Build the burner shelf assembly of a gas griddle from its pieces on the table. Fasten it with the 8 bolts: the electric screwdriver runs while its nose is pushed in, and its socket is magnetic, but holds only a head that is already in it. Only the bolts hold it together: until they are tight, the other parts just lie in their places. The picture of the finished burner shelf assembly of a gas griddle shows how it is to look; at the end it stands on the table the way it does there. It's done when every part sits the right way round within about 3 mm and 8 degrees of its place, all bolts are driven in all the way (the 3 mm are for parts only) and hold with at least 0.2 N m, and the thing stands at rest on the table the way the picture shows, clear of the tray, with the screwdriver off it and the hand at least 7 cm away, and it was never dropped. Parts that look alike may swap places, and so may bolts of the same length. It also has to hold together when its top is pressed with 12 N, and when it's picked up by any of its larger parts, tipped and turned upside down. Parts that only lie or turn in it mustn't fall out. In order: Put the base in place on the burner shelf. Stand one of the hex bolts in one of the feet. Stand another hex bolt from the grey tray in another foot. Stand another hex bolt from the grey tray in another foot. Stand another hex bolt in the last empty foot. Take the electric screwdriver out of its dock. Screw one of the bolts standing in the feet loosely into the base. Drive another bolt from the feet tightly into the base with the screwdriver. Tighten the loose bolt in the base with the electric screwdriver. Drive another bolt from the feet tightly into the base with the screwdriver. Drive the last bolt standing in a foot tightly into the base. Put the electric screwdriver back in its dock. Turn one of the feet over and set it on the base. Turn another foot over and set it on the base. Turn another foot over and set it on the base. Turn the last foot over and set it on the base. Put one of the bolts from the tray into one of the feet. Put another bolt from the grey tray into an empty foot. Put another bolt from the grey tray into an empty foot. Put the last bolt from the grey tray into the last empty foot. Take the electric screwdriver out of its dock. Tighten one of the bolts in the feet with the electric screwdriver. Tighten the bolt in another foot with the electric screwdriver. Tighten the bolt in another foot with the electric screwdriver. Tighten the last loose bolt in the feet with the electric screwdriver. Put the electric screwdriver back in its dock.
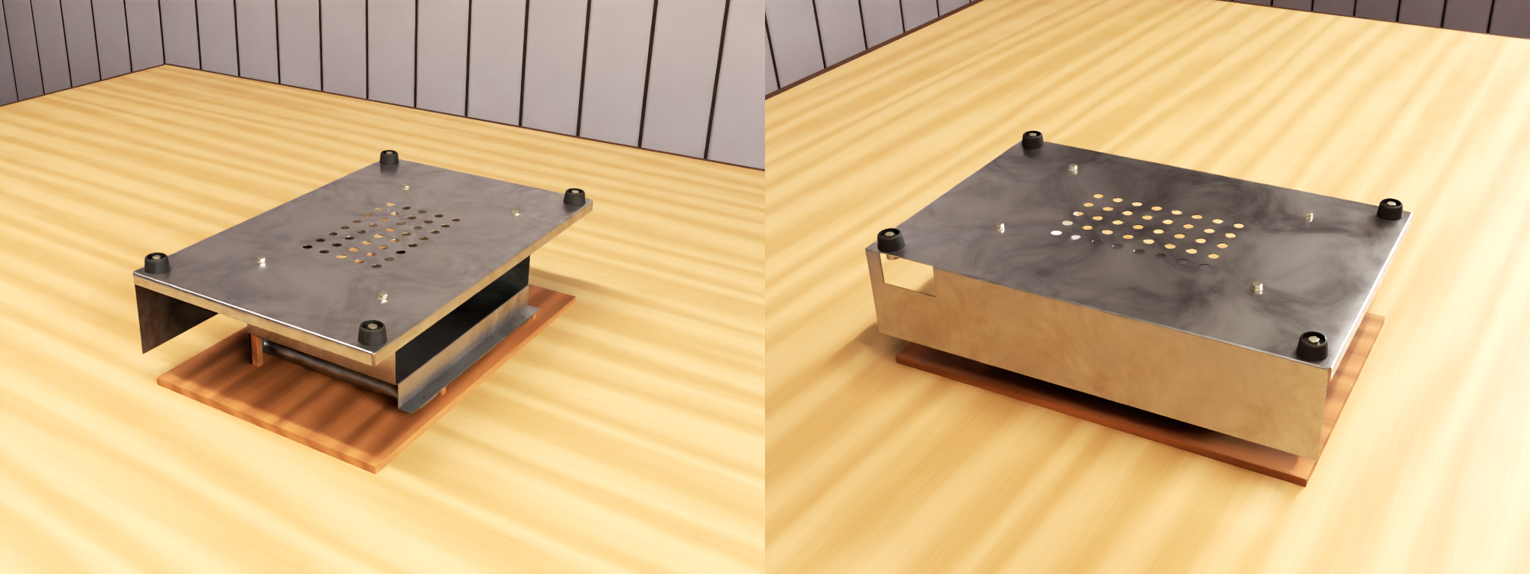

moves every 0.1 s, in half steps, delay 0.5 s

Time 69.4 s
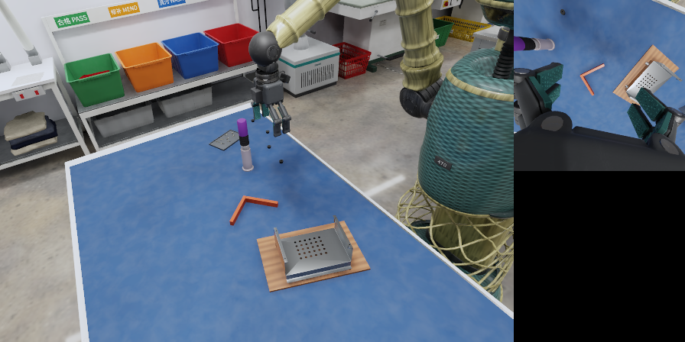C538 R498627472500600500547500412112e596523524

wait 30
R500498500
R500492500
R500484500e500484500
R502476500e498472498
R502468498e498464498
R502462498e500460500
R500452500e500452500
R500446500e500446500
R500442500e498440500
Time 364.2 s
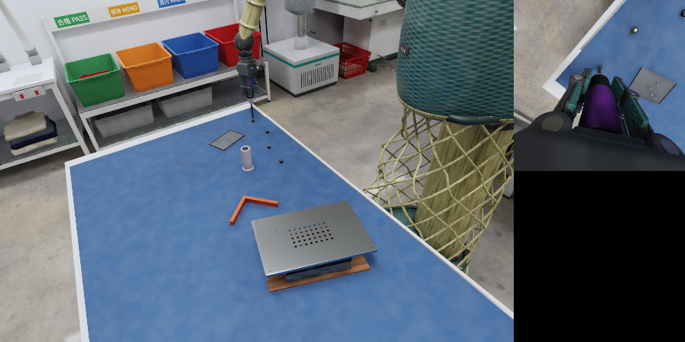C538 R474665619500600500447500415034e528500607

R500500498
R498498496498500500500
hold
R500500496498488500500
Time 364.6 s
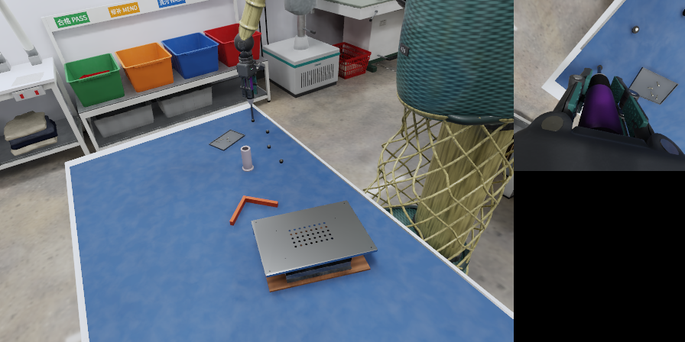C538 R474666620500600500447500415034e528501608

R500500498498472502500
R500500498498466502500
R500498498500464502500
R500500498500462500500
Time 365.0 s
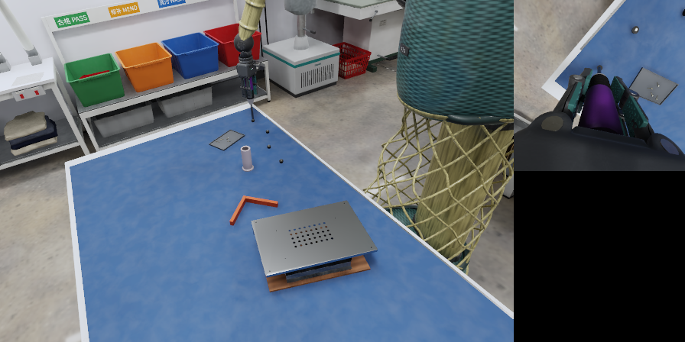C538 R474666619501600500447500415034e528502607

R502500498500462500500
R502498500500462502500
R502498502500464502500
R500498502500464500500
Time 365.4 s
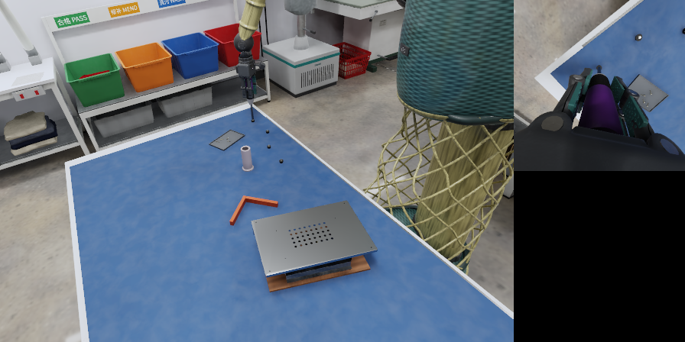C538 R474666619500600499465500406034e528502610

R500498500500462500500
R498498498500462500500
R500498498500464500500
R500498498500464500500
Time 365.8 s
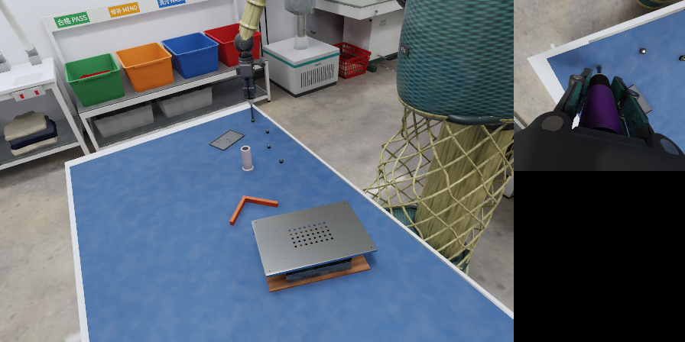C538 R474666619500600500493500400034e530502615

R502498498500462500500
R502498498500462500500
R504498500500464500500
R502500500500464500500
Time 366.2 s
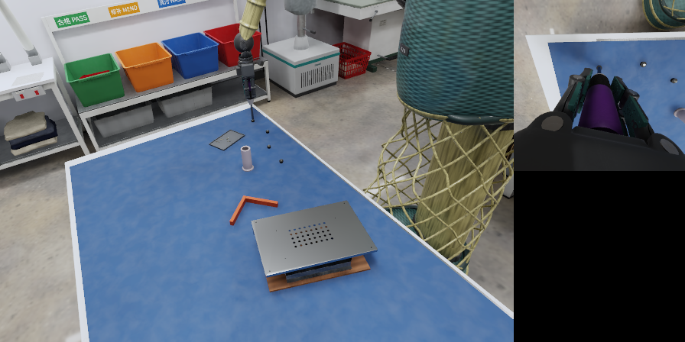C538 R474666619501600500521499402034e531502619

R502500502500464500500
R502498502500462500500
R500498500500462500500
R500500498500474500500
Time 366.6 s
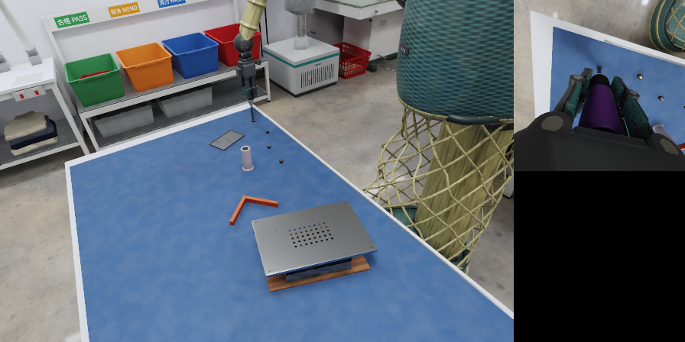C538 R474667619501600500548499413034e532504624

hold
hold
hold
Re494496477
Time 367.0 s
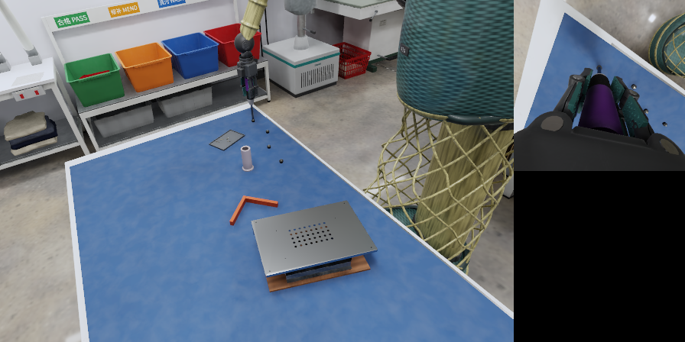C538 R475667619500600500571499430034e534505629

hold
R500498498
R500496500
R500494500
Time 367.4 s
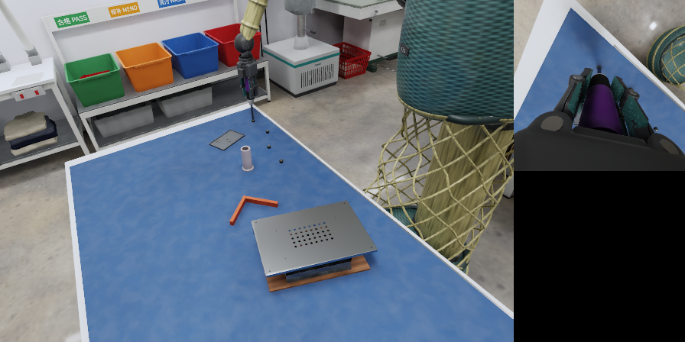C538 R475667619500600500576499435034e534505631

R500490500
R502488498
R502488498
R502490500
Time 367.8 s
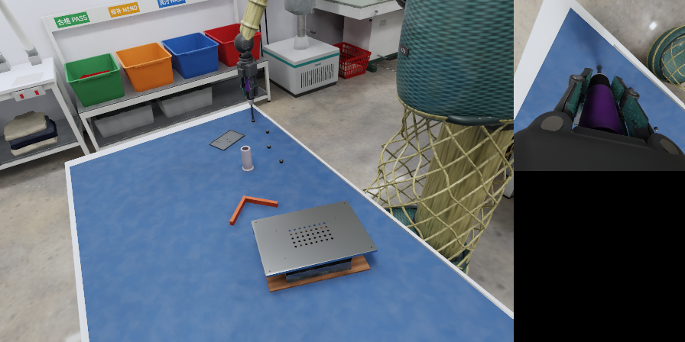C538 R475667619500600500576499435034e533504628

R500490500
R500488498
R497482494
R497474492
